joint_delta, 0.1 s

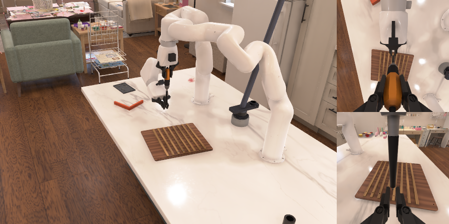R joints -29 8 21 145 72 72 -151, 409 -168 891, 0 93 -36, 100 0 0, 11. L joints 33 25 29 70 -12 87 -30, 410 -141 1088, 1 0 -100, -100 0 -1, 27. Camera 1141 1253 1740, -41 -77 -49, -89 46 2

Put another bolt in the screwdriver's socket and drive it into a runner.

R487504485494476513499500 L501502500493499504499475
